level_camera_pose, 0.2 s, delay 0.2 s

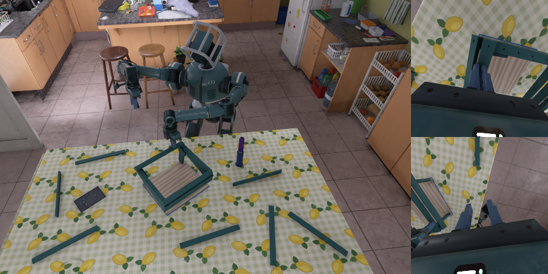R -432 940 1249, -12 99 -4, -53 -3 85, 34. L -202 1096 1071, 0 100 0, 63 0 -77, 5. Base. Camera 1283, -1 70 72, 100 2 0
R392735562488599496447497585034 L450774518500600500563500423005 B500500500

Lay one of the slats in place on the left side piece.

L450772516500600501563500423007
